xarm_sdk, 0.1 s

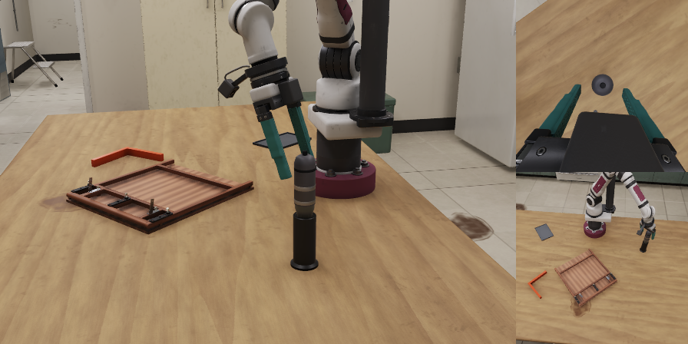R 169 355 939, -26 22 -94, 64 77 0, 72. Camera 360 1285 1254, -13 -94 -33, -99 14 -2
arm.set_servo_cartesian([169.4, 354.7, 939.5, -180.0, -19.7, 140.0])
arm.set_gripper_position(767)

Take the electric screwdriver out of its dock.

arm.set_servo_cartesian([167.3, 356.6, 931.5, -180.0, -19.7, 140.0])
arm.set_gripper_position(597)
